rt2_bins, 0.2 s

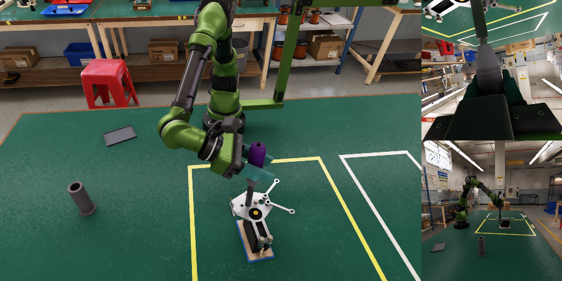R 432 30 238, 20 89 -41, -98 22 0, 40. Camera 801 -128 683, -73 7 -68, 9 100 0

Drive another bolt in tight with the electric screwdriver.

0 128 128 129 128 128 128 172
